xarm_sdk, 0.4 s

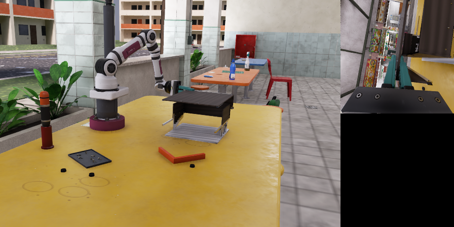R 363 212 932, 88 -48 -1, -4 -5 -100, 7. Camera 773 -1317 1193, -31 92 -23, 94 33 3
arm.set_servo_cartesian([363.4, 212.3, 932.4, -90.3, -3.7, -118.5])
arm.set_gripper_position(77)

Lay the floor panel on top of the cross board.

arm.set_servo_cartesian([364.2, 208.9, 913.7, -89.3, -3.8, -118.6])
arm.set_gripper_position(0)
